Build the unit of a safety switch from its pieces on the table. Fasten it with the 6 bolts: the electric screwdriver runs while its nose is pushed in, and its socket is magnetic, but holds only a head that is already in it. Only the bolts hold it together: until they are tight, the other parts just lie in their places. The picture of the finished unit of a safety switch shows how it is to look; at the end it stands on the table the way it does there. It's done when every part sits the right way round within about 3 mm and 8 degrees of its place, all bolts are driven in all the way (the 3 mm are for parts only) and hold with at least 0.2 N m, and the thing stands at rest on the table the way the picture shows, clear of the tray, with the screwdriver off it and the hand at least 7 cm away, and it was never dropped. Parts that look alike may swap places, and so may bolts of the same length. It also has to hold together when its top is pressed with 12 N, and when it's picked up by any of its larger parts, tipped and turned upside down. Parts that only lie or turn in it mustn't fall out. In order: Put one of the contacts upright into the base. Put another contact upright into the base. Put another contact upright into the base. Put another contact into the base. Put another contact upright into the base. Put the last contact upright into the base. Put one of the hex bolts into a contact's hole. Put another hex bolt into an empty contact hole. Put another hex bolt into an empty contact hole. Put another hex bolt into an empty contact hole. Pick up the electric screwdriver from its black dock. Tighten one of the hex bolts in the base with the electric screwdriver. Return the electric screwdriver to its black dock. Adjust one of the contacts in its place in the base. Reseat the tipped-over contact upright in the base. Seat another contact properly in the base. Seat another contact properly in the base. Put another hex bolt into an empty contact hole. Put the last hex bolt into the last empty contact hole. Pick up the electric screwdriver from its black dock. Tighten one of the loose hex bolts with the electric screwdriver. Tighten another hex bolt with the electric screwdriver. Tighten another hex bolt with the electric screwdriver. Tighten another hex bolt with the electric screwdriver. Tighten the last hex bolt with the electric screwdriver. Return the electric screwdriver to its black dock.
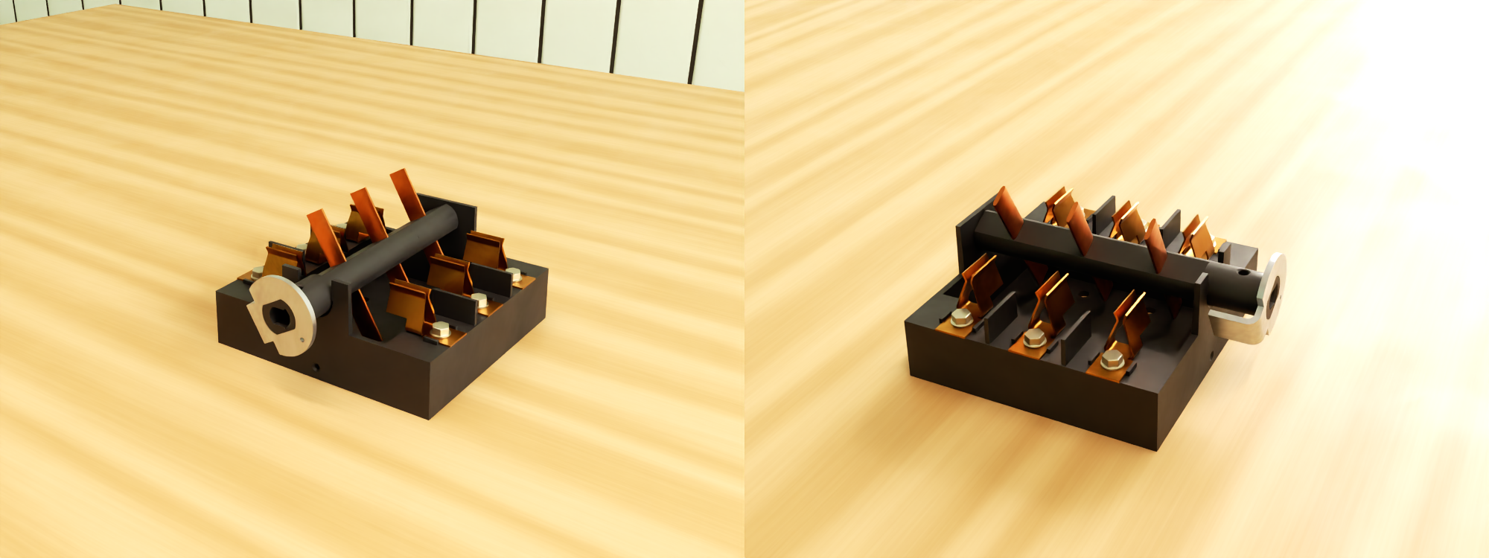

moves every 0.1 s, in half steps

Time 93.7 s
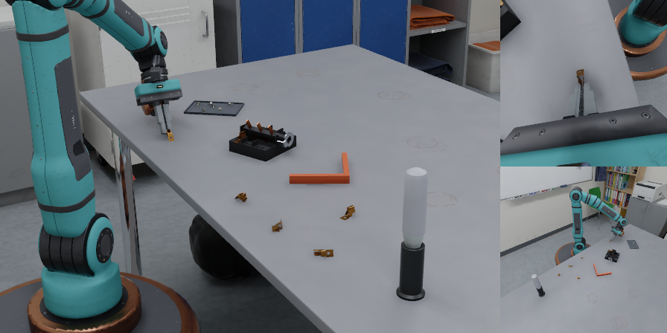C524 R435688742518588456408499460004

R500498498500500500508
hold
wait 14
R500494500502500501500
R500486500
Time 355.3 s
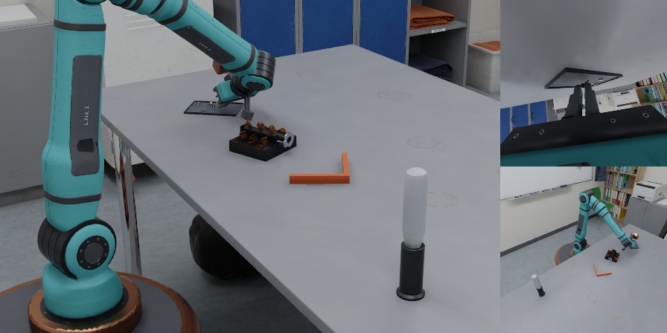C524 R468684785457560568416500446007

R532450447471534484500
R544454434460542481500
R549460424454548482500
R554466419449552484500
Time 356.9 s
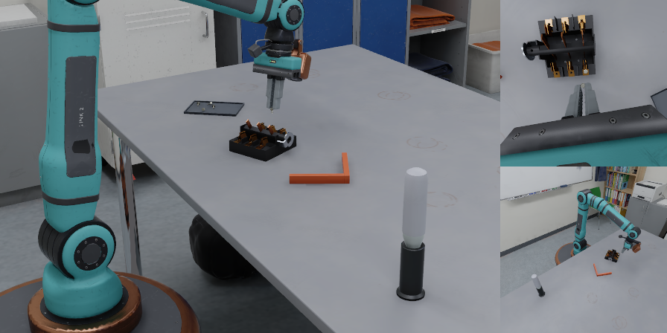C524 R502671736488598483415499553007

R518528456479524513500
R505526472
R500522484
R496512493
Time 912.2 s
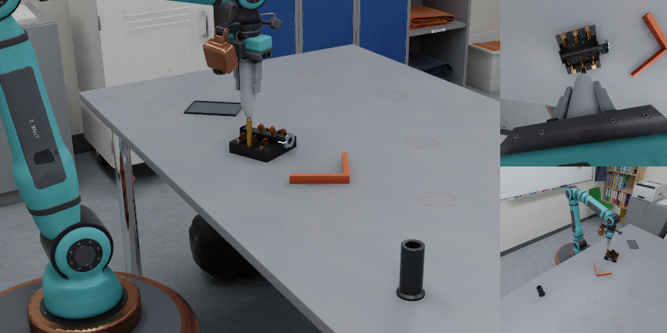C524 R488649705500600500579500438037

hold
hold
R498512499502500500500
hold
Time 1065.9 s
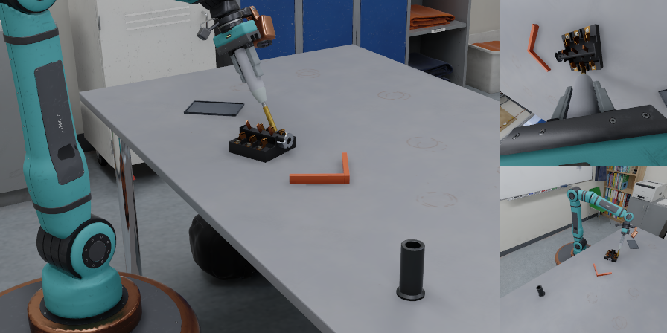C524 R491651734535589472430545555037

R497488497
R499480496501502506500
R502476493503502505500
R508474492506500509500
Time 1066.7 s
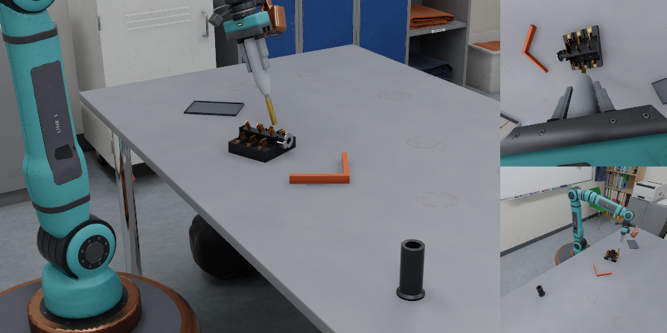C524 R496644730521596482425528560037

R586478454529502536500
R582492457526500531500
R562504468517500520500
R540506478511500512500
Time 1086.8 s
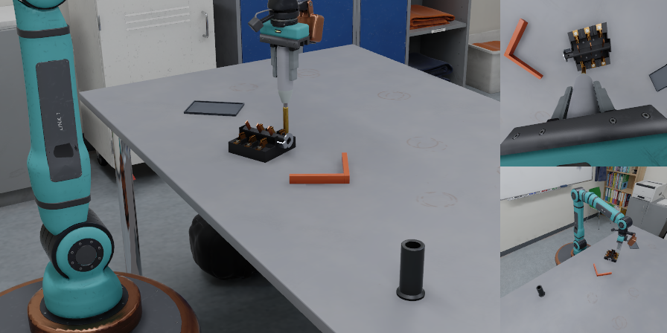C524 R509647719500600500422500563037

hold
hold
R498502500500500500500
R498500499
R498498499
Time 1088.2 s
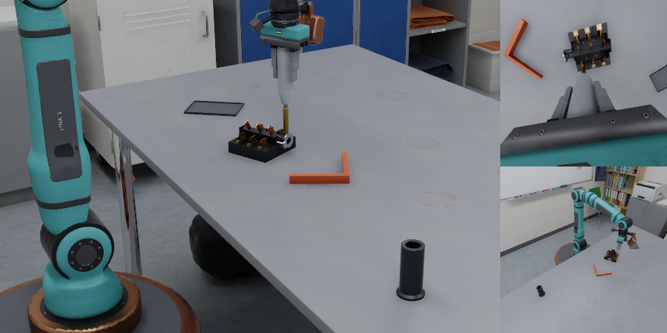C524 R510647719499600500422499563037

R496506501
R496508499
R496510499
R496510499
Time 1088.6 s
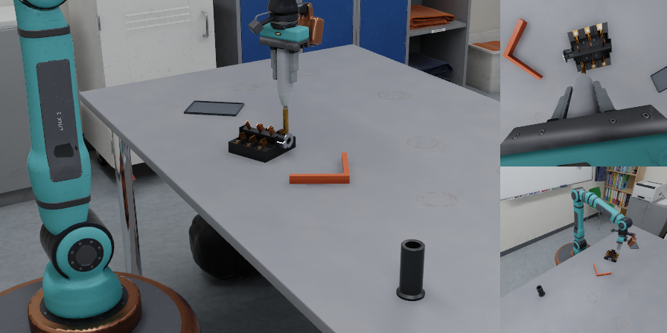C524 R509648719500600500422500563037

R498510499
R498512499
R498514499
R498516499
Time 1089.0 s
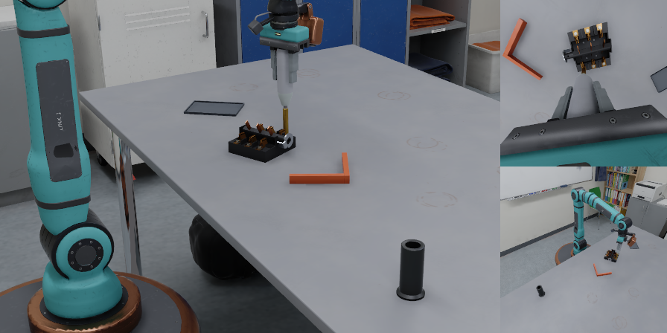C524 R509648719500600500422500563037

R498518500
hold
R500518500
R500520498
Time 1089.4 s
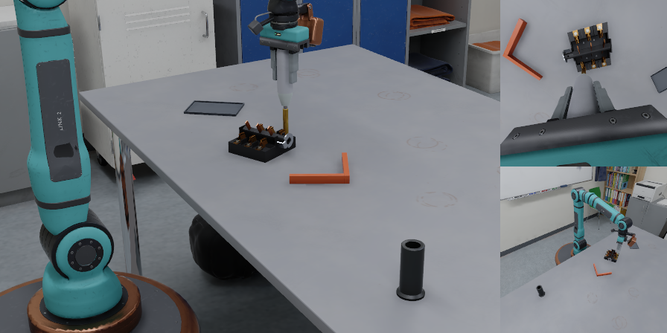C524 R509648719500600500422500563037

hold
hold
hold
hold
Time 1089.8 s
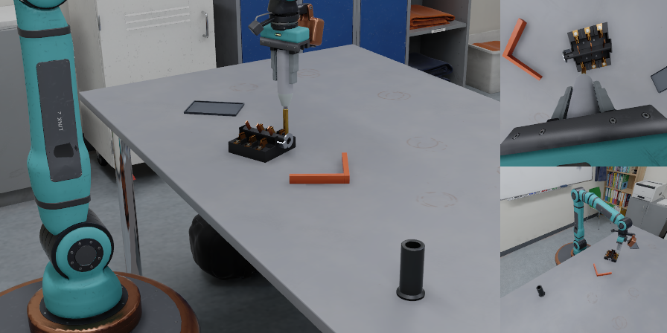C524 R509649719500600500422500563037

hold
R498518499
hold
hold
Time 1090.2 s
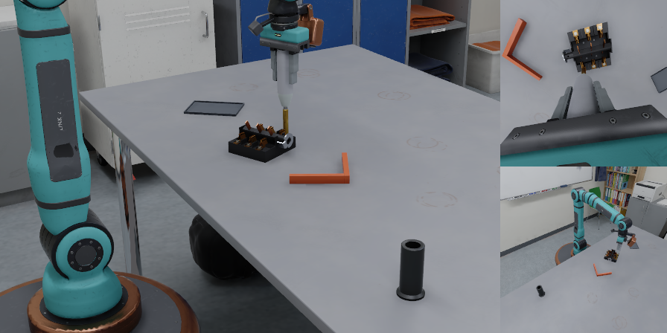C524 R509649719500600500422500563037

hold
hold
hold
hold
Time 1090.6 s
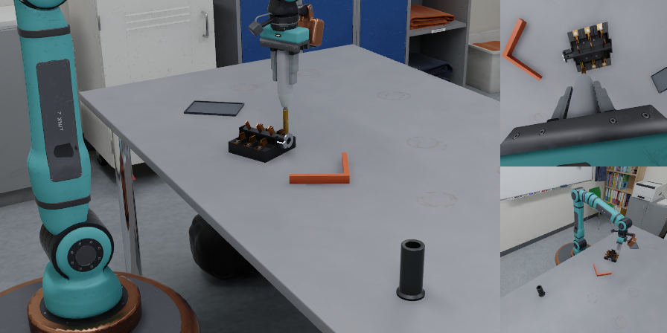C524 R509649719500600500422500563037

hold
hold
hold
hold
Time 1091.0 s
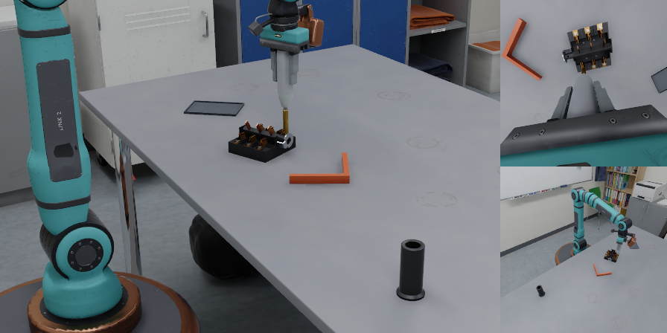C524 R509649719500600500422500563037

hold
hold
hold
hold
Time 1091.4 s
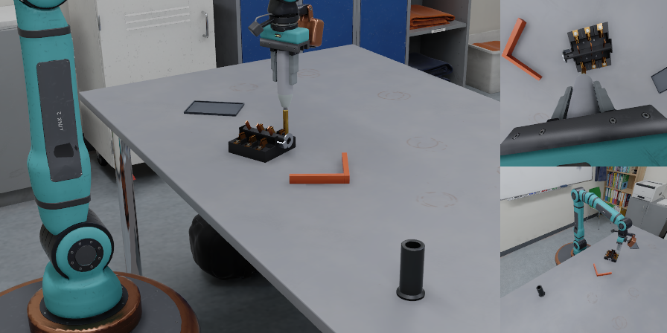C524 R509649719500600500422500563037

hold
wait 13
R496512501498500499500
R491510504495500495500
R486508510491500490500
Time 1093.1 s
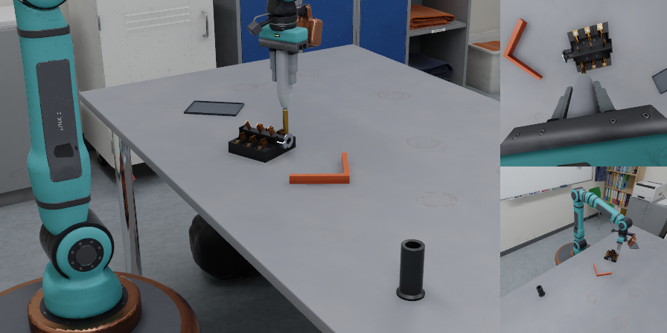C524 R509649719501600498422502563037

R479510513488500484500
R475510516485500481500
R476512518485500481500
R476514518483500481500
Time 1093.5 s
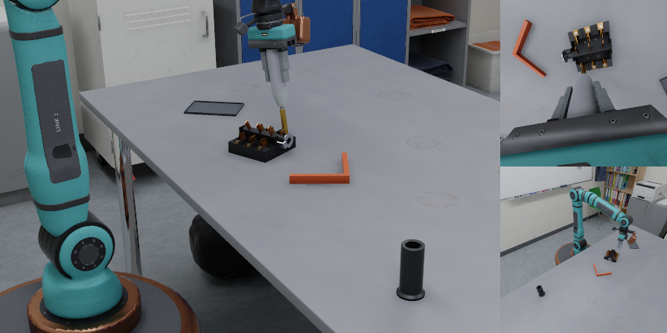C524 R505649722513599489423517562037

R474514519483500481500
R472516519485500481500
R472518519485500481500
R472516521485500481500
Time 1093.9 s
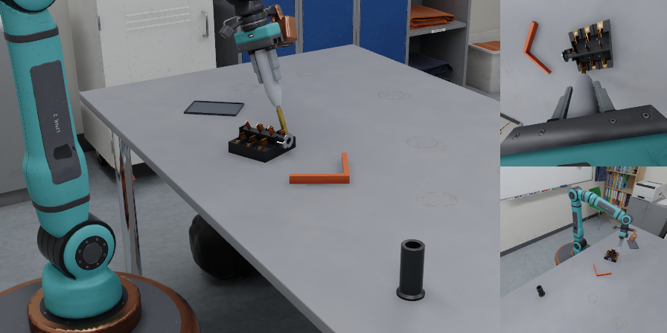C524 R500651726526594478427534559037

R472514521486500483500
R476508518489500488500
R482500511494500493500
R489496505
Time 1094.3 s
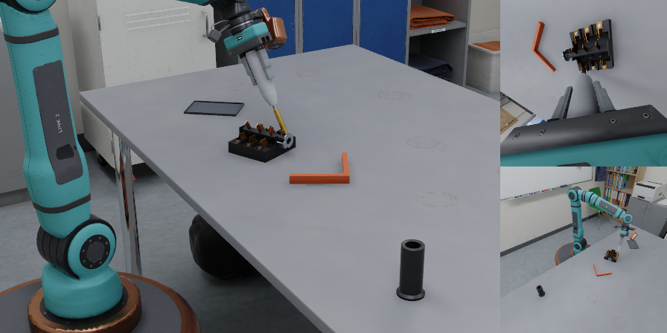C524 R497651729535589471431546556037

R492494502500500502500
R496490499
R498484499503500505500
R503476495506502507500
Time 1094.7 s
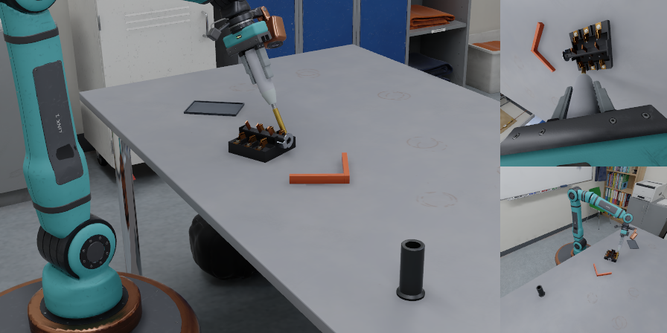C524 R497650729534590472430544556037

R506472490506502509500
R515468484511502512500
R528458473517506519500
R547448458522516523500
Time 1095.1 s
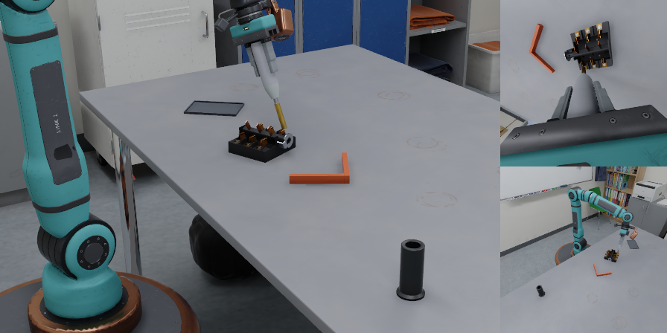C524 R500645726525594478428533561037

R567446445522532523500
R580448433519548518500
R589456425513562509500
R584462414507572504500
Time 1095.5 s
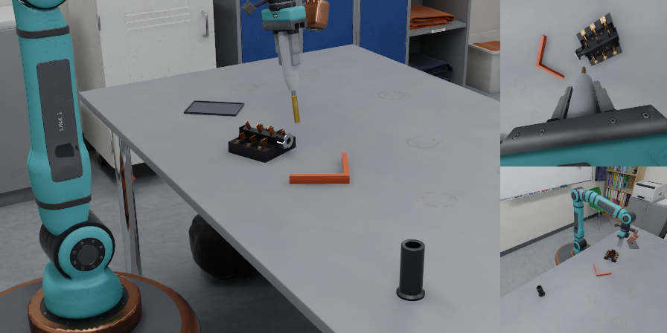C524 R514637715509598485446518582037

R568468401502576501500
R551468389502578501500
R537468380502578500500
R529468375502580500500
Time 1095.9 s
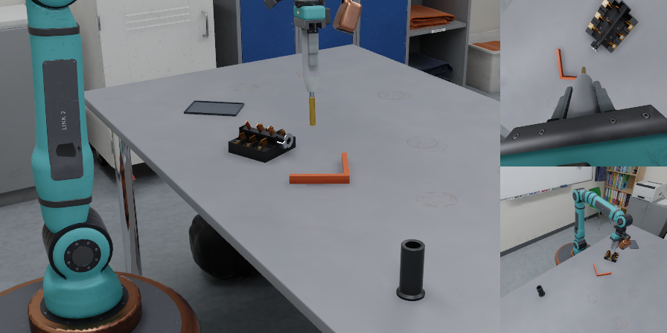C524 R524632696500599485489515598037

R527474374502580500500
R529480374502580500500
R530486371501580498500
R532488369500582498500
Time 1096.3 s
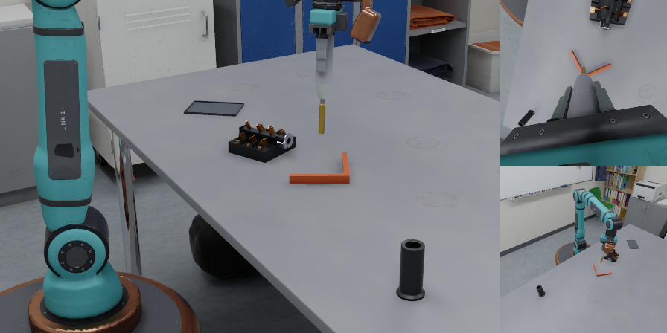C524 R530630674494599489536513593037

R531488367500582498500
R529488367501582498500
R529488367501582498500
R525486368501582496500
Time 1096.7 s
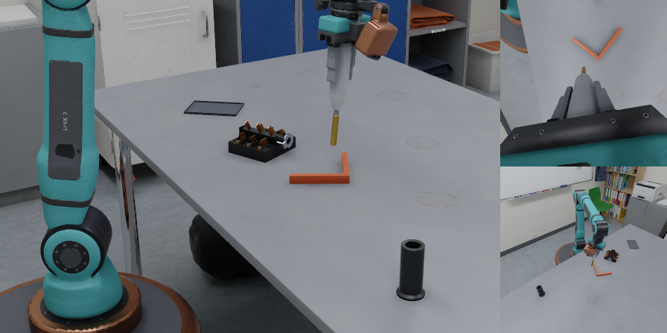C524 R536628652490599494575511565037

R524486369499582496500
R520486370499582496500
R520486370499582496500
R520484370499582496500
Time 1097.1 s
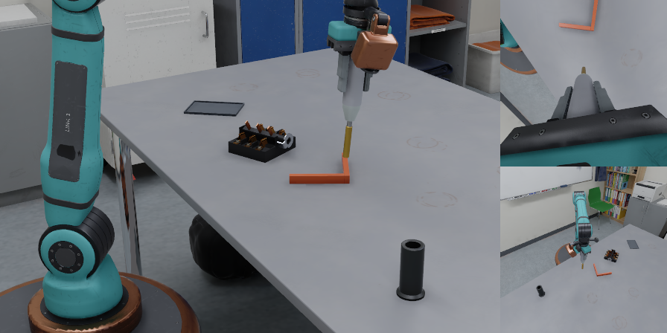C524 R540627629491600500597509522037

R520486370499582496500
R520484370497582497500
R518484370497580497500
R514486373497580497500
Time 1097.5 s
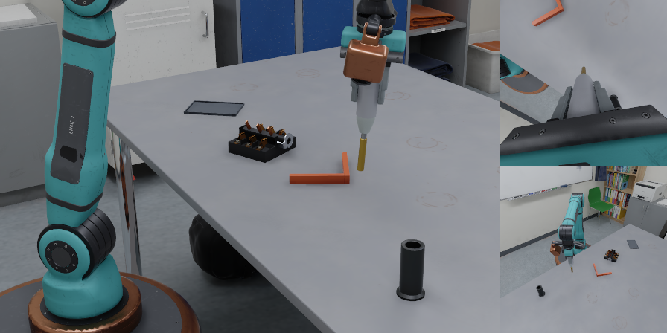C524 R544625607493600503596507475037

R513488375497580497500
R513492377497580497500
R515500377495580497500
R517504376495578497500
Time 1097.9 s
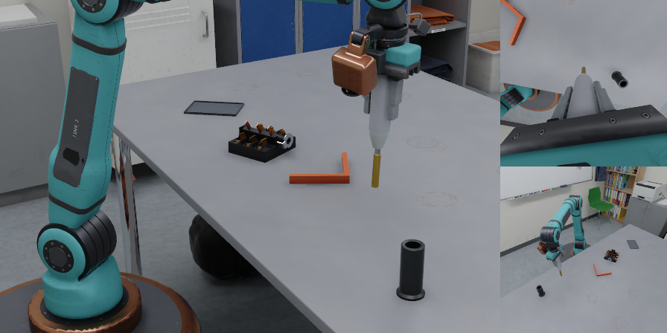C524 R547624586497600504574505433037

R519504376495578497500
R520502378495576497500
R522500377496576499500
R523500383496574499500
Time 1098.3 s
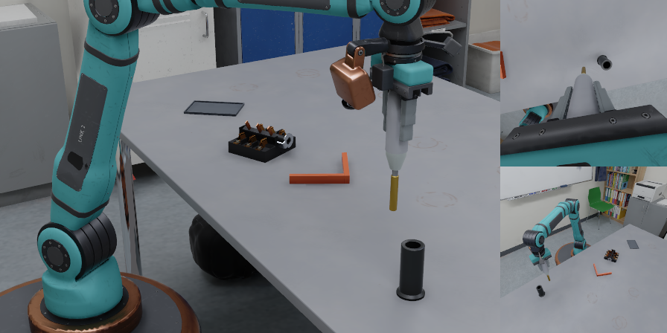C524 R551625565499600503537503407037

R523500391496570499500
R521498408496558499500
R514498433498542499500
R508498457498526499500
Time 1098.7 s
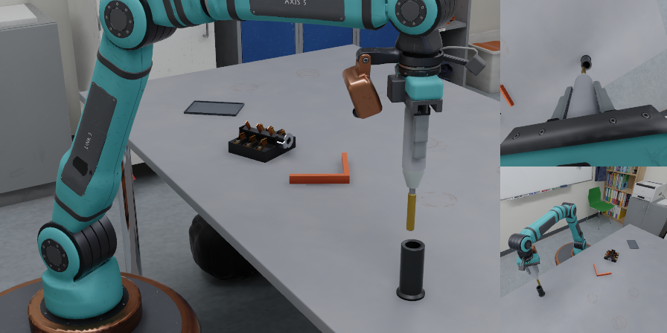C524 R555626550500600501504501400037

hold
R501494494500506500500
R498494500500502500500
hold
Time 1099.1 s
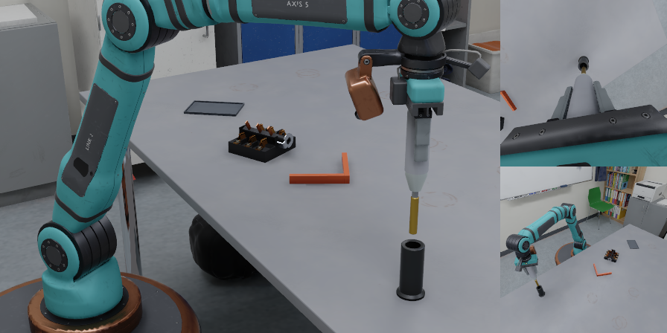C524 R556626548500600501500501400037

R498496500
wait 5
R498496500
R498504499
R498516500
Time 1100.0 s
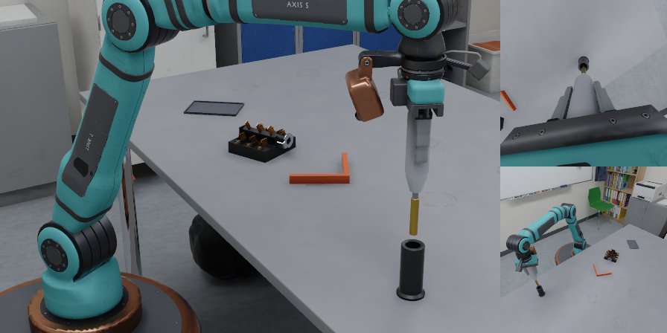C524 R556627548500600501500501400037

R500536500
R500554502
R500570500
R498576500
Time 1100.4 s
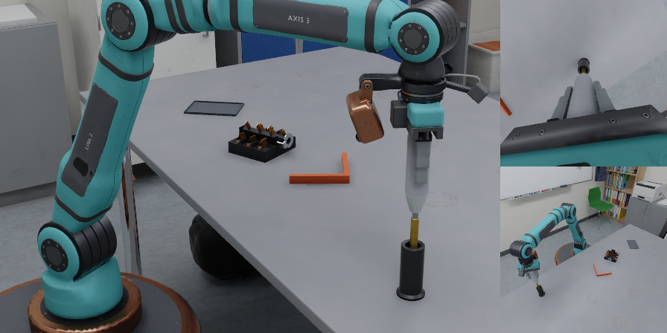C524 R556638548500600501500501400037

R496574501
R496568501
R498554500
R498540500
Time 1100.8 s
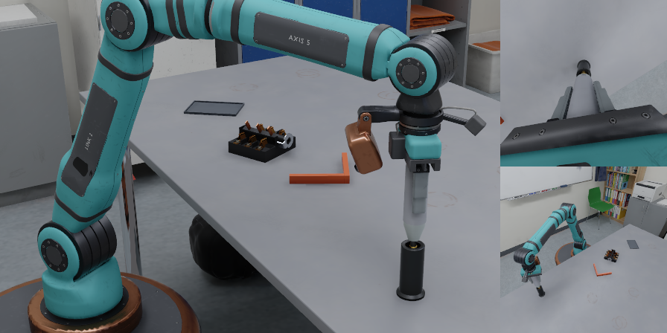C524 R556650548500600501500501400037

R498528499
R498518499
R498510499
R500504498
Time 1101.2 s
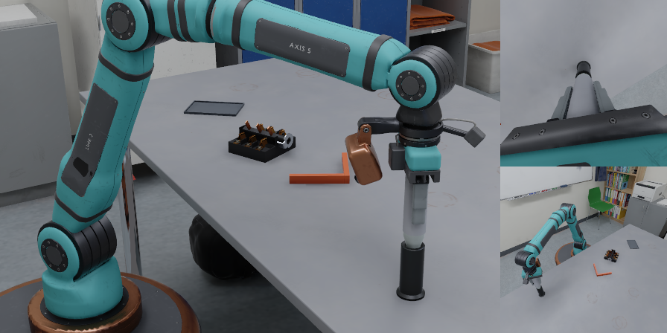C524 R556653548500600501500501400037

hold
hold
hold
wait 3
R500500498500500498535
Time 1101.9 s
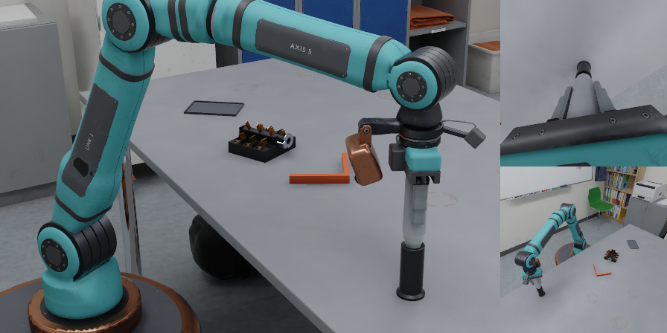C524 R556654548500600501500501400037

hold
hold
hold
hold
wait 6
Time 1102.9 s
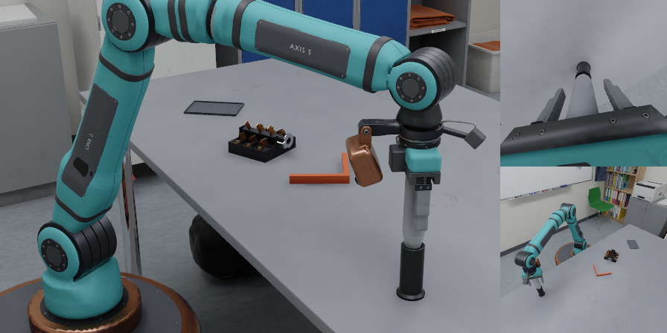C524 R556654548500600501500501400072

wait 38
R496494501
R496486501
R496470501
R498446499
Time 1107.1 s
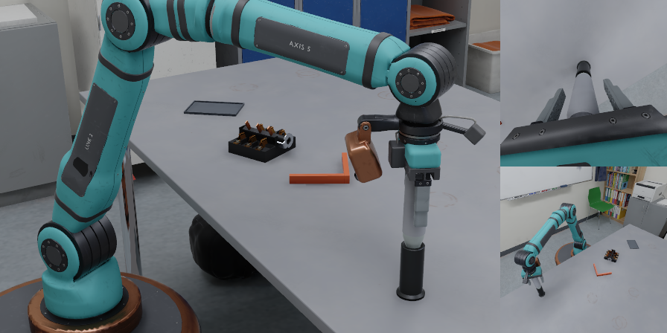C524 R556652548500600501500501400072

R498422499
R498402500
R499392502
R498398500
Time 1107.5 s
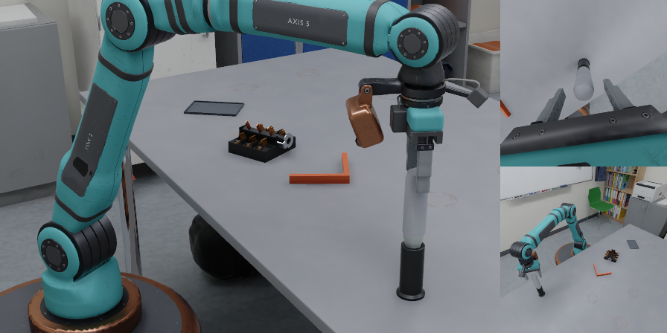C524 R556635548500600501500501400072

R498414499
R498438499
R498462499
R498480499
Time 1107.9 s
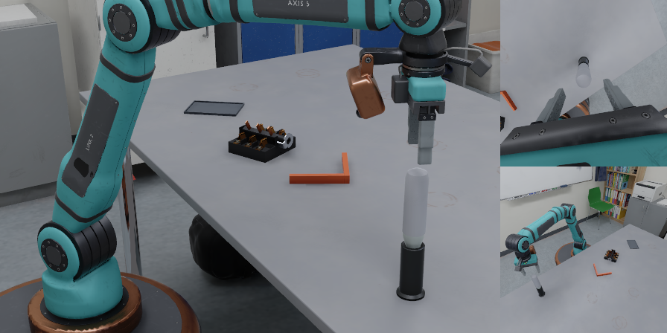C524 R556625548500600501500501400072

hold
hold
hold
hold
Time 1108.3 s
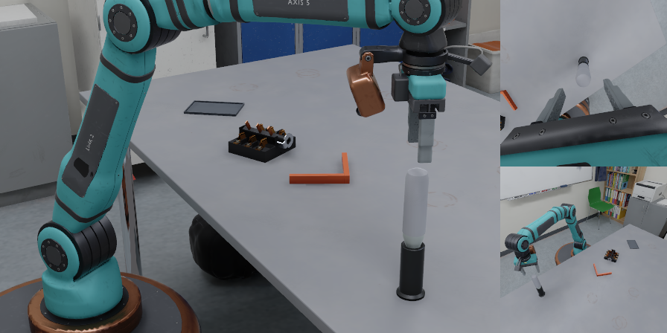C524 R556625548500600501500501400072

hold
hold
hold
hold
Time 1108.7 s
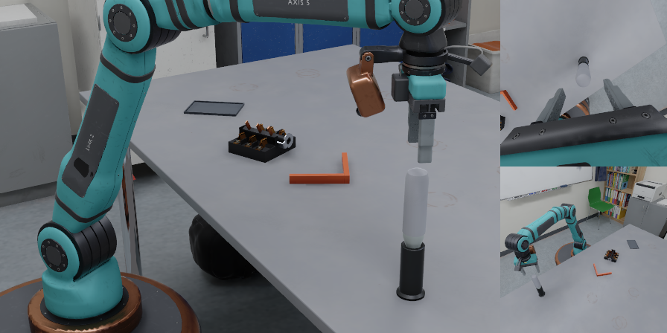C524 R556625548500600501500501400072

done
